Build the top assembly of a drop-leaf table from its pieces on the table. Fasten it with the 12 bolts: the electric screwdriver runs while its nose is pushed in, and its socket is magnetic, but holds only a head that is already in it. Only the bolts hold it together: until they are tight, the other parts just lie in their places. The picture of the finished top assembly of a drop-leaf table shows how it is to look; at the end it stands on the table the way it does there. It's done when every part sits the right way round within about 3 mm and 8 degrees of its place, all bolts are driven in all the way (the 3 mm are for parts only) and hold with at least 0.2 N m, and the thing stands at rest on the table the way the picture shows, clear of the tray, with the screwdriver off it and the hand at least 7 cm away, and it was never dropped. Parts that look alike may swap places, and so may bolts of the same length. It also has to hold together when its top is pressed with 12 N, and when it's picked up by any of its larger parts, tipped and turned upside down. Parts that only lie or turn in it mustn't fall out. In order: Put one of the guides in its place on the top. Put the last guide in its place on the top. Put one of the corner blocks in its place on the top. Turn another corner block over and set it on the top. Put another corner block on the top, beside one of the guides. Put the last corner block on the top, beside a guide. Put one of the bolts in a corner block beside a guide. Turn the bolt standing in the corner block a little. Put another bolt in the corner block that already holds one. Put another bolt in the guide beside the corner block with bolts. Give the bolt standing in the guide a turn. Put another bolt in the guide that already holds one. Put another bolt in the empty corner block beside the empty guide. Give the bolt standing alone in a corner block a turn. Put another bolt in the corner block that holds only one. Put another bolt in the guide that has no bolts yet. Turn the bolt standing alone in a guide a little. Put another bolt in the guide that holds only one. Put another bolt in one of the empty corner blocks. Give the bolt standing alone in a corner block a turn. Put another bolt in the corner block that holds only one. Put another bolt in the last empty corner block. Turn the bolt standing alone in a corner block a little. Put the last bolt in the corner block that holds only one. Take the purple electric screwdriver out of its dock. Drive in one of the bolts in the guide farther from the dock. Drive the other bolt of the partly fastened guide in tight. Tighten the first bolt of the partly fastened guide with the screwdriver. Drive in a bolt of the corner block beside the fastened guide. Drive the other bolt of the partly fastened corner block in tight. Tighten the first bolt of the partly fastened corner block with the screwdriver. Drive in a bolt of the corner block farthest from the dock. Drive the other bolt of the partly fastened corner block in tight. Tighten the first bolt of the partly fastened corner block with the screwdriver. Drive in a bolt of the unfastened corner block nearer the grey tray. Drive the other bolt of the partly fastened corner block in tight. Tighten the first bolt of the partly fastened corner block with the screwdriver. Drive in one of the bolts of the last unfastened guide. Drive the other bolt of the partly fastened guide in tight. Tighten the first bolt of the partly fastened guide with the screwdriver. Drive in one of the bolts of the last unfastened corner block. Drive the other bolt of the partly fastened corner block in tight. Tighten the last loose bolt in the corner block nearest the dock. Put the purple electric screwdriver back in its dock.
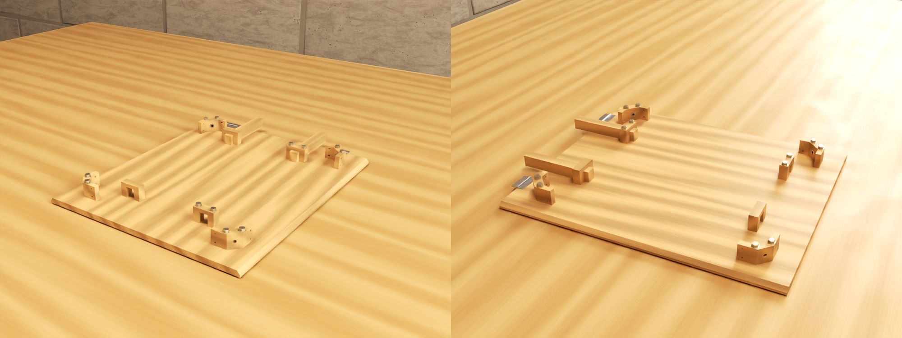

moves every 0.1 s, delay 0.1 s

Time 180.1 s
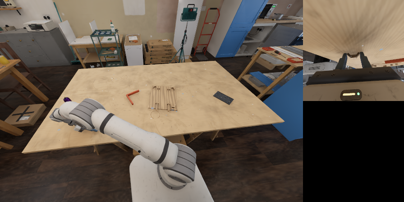C547 R405665340571570502497500600040e440579310 E486548

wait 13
R501493500
R501483500499500500500
R505478502496496500500
R512480506492491500500
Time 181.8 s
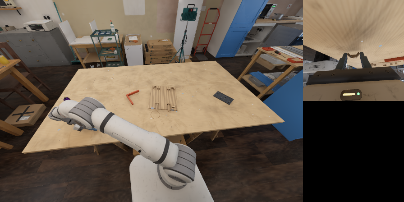C547 R406662340571571502497500600039e441577310 E486548

R519486510488484500500
R525492514484479500500
R527497515482476499500
R528499516481476499500
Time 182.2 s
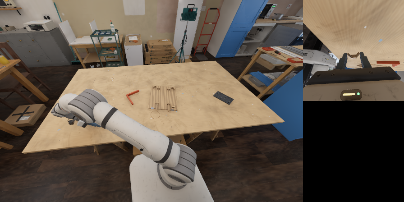C547 R414656344570571506473519595039e446567310 E486548

R529498516481475499500
R529498516481475499500
R529498517481474498500
R529498517481474497500
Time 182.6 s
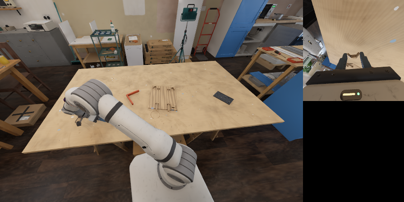C547 R424656350568572510447539575039e452558312 E486548

R530498516481475497500
R530498516481475497500
R529498516482474496500
R528498515482474496500
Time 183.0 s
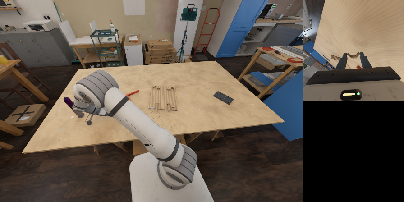C547 R437655356566573515428557539039e459551315 E486548

R529498515482474495500
R529498516482475495500
R529499516483475494500
R529499516483474494500
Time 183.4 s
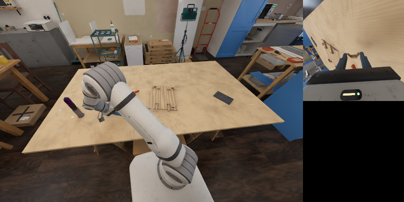C547 R449655363564574521425566495039e466546316 E486548

R529499516483474493500
R529498516482474493500
R529498516483475493500
R530498516483474493500
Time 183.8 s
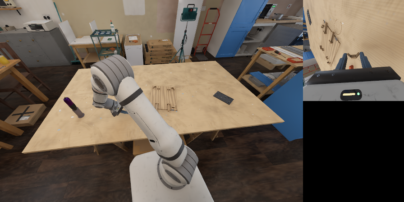C547 R461654369563574526441566454039e472541318 E486548

R530498516483474492500
R529498516484474491500
R529498516484475490500
R529498516484475490500
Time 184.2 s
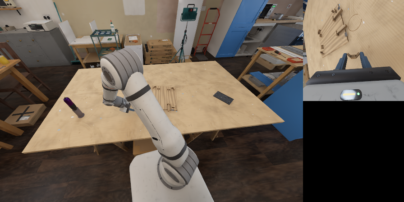C547 R474653377560574531476554420039e480537320 E486548

R529499516484475490500
R529499516484474490500
R529498516485474489500
R529498516485475489500
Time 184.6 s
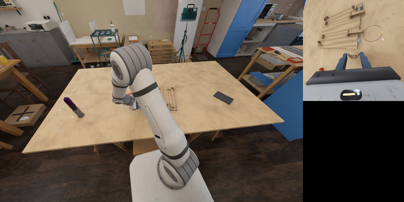C547 R486653384558573536514535407039e486535323 E486548

R528498516485476489500
R527498515486476489500
R524501513488479490500
R520505510490483491500
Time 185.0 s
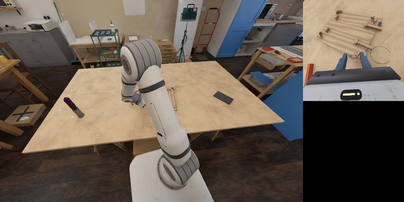C547 R496652390556572540545514412039e493533325 E486548

R514511508493488493500
R507516505496493496500
R503514502
R501507500
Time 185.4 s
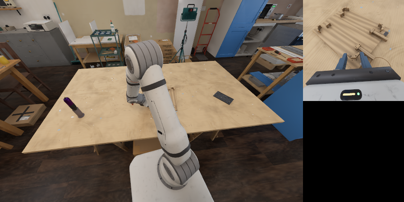C547 R502657394556571543562499421039e495534329 E486548

hold
hold
hold
hold
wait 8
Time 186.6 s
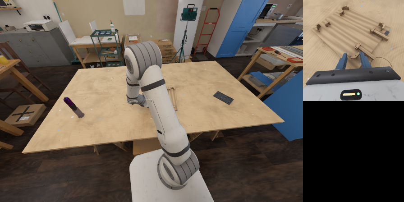C547 R503658393556571543562499421039e494535330 E486548

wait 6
R498503499
R497507497500499500500
R497509497
R498509498
R499506500
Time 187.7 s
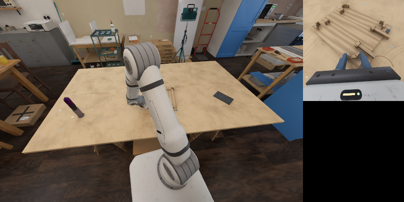C547 R502660393555571543562499422039e493537331 E486548

hold
hold
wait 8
R500500499500500500515
R500500499500500500508
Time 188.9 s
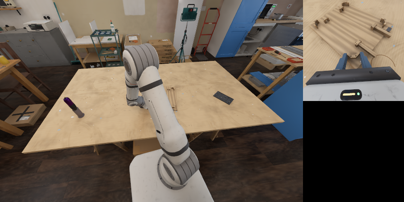C547 R502662393555571543562499422039e492538332 E486548

hold
hold
hold
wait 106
R500497500
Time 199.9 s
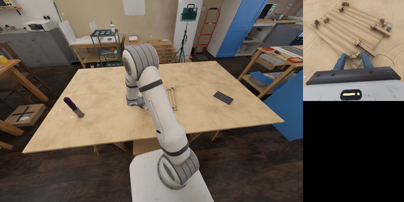C547 R502662393555571543562499422047e492538332 E486548

R500488501
R503479501500501501500
R514475502501507503500
R527478502502513506464
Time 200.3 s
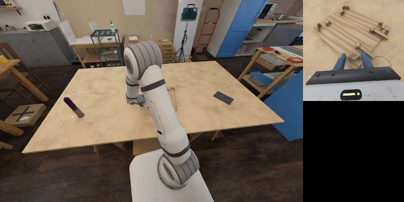C547 R502656393555572543561500421047e494535329 E486548

R540487504503520509500
R549496504503525510500
R553500504504528511500
R553500504505529511500
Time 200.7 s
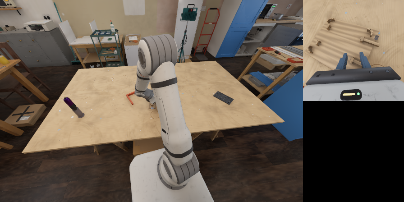C547 R519652394556577529535510407033e505530328 E486548

R553499504507529511500
R552499505507529510500
R552500505508529510500
R552500506509528509500
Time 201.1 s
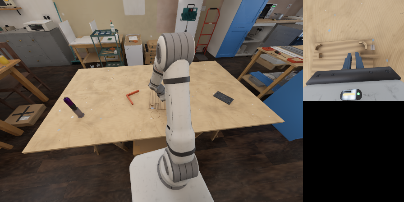C547 R541652396552584514492521402011e517530331 E486548

R552500505509528509500
R552500506510528509500
R553500506510528508500
R553500507511528508500
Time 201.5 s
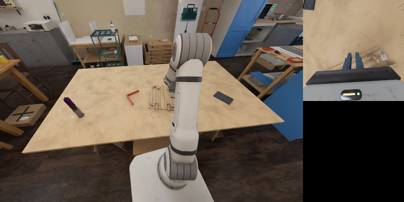C547 R562652398545589506452529417011e530530333 E486548

R554500507512528508500
R555499507513527507500
R555499508513527507500
R554499509513526506500
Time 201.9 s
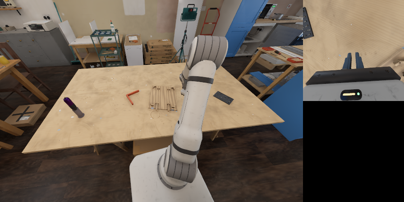C547 R581652401537593505424533444011e543532335 E486548

R555499509513526506500
R555499509514525505500
R556499509514525505500
R556499510514524505500
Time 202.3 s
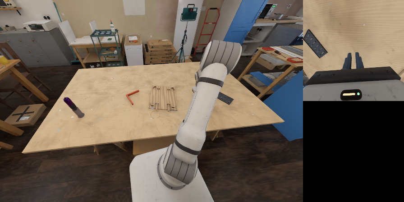C547 R604652404531594510407533482011e555536335 E486548

R556498510515523504500
R557498510515522503500
R557498510515522503500
R558498511515521503500
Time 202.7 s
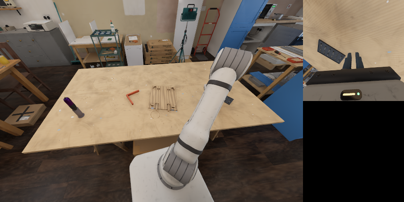C547 R627651408530594519405526519011e568542336 E486548

R558498510516521503500
R558497510516520502500
R557497510516519502500
R554498509515517502500
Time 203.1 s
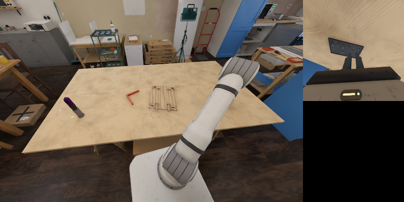C547 R653651413533589530417513554011e579550336 E486548

R546502507514515501500
R535507506511511500500
R520513504506506500500
R509516502503503500500
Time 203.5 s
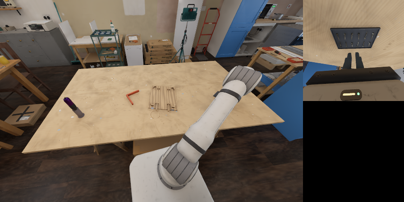C547 R669652416538584538428501569011e589559336 E486548

R502511500
hold
hold
hold
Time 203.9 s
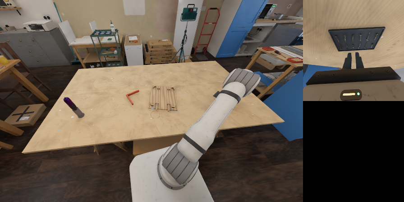C547 R672656416539583539430499571011e591562337 E486548

hold
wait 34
R500504500
R498512499500499500500
R498517499500498500500
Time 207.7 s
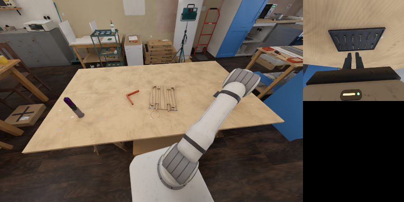C547 R672657416539583539430499571011e591562337 E486548

R498516499
R499513499
R499510500
R500507500
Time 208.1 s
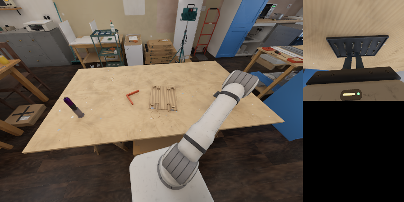C547 R671663416538583540429499570011e592565338 E486548

hold
hold
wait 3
R500501500
hold
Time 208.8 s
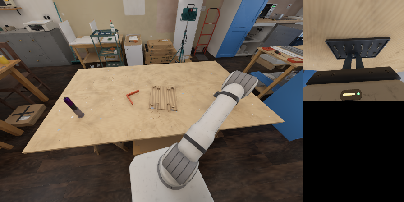C547 R671665416538583540429499570011e592566338 E486548

hold
hold
hold
hold
hold
hold
R500501499
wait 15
R501501500
R501501501
R502501501
R502501502
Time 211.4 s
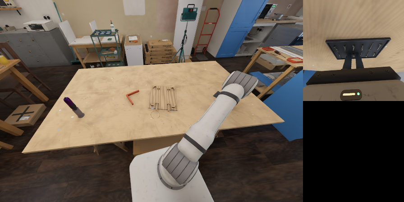C547 R671665416538583540429499570011e592566338 E486548

hold
hold
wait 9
R500501500500500500488
hold
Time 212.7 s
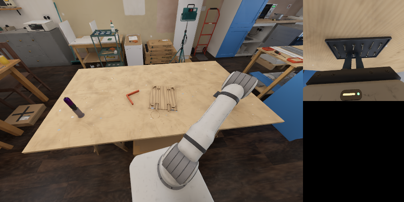C547 R672665416538583540429499570011e592567338 E486548

hold
hold
hold
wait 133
R499494501
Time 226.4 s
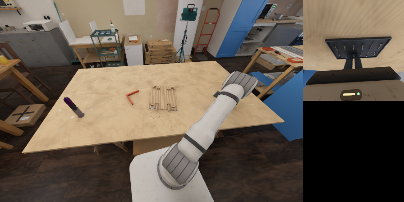C547 R672665416538583540429499570006e592567338 E486548

R496485501499499499500
R484481503496495496500
R467486506493489492500
R454492510490485489500
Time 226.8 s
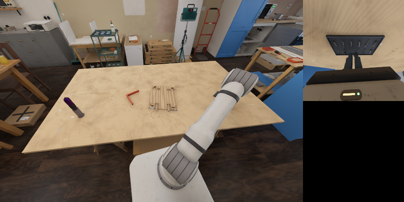C547 R667660417540583539425504567006e590563338 E486548

R447495512488483488500
R445495512487482487500
R444496511486482487500
R444496510486482488500
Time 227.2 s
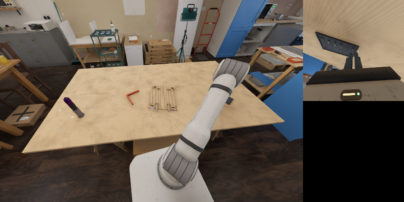C547 R646658421545582535415528544006e578554341 E486548

R444496511486482488500
R444496511485482488500
R444497511485483488500
R445497511485483489500
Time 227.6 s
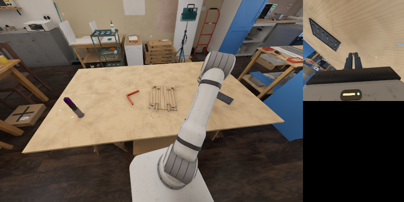C547 R623656426551581531414549514006e564548345 E486548

R444498511484483489500
R444497511484483489500
R444497512484483489500
R444496511483483490500
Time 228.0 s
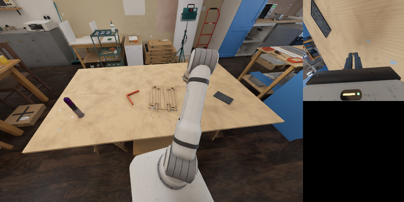C547 R600655430557578526423562482006e550547348 E486548

R444497512483483490500
R444497511483484490500
R445497511482484491500
R445497511482484491500
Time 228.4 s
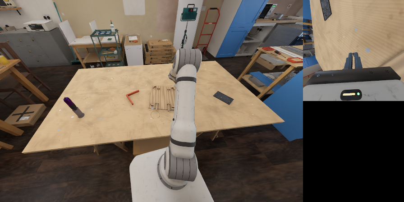C547 R580654434561576522438564454006e536548352 E486548

R445497512482484491500
R444497512482485491500
R444496511481485492500
R443496511481485492500
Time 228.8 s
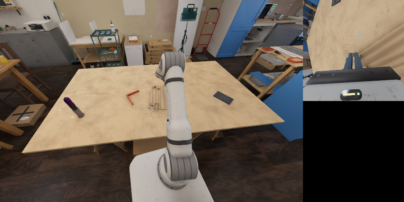C547 R555652440567572517462553424006e523553356 E486548

R443496511481485492500
R443497512481485492500
R443497511480485492500
R444496511480486493500
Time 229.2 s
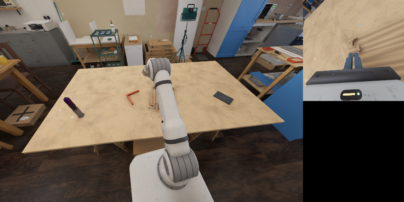C547 R531650444572568512485532407006e509561360 E486548

R445497511480486493500
R451499510482487494500
R457502509484489494500
R470507507489493496500
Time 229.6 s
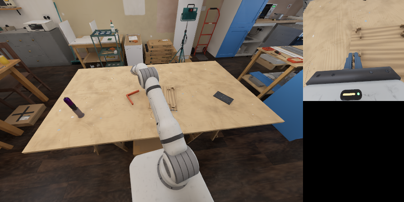C547 R512649448576565509504509400006e496575363 E486548

R482513504493496498500
R494511502497498499500
R498505500
R500501500
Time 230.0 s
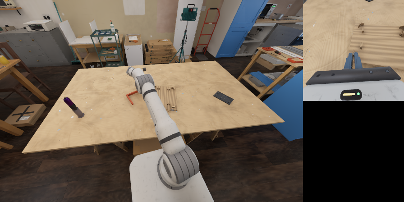C547 R503653450578562507511497401006e491586365 E486548

hold
hold
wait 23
R503499500501499500500
R506499500502497501500
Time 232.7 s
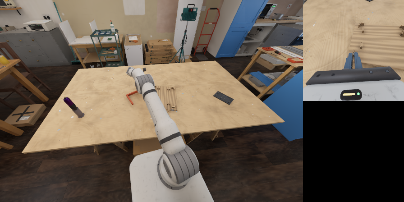C547 R503654450578562507511497401006e491587365 E486548

R509499501503496501500
R510499501503496501500
R509501501503497501500
R507500500502497501500
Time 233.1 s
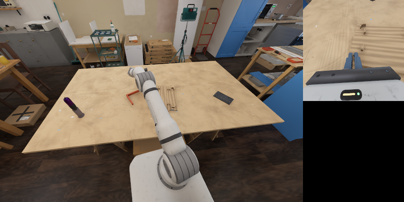C547 R506653451577563513516501401006e493580364 E486548

R504501500
R502501500
R500503500
R500502500
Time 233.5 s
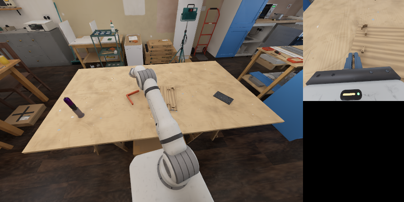C547 R508654451576563516518503402006e494577364 E486548

R500502500
R500502500
R500502500
R500502500
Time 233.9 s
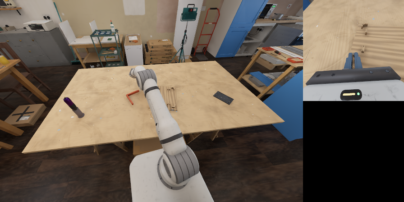C547 R508655451576563516518502402006e494578364 E486548

R500502500501500500500
R500502500
R500501499
hold
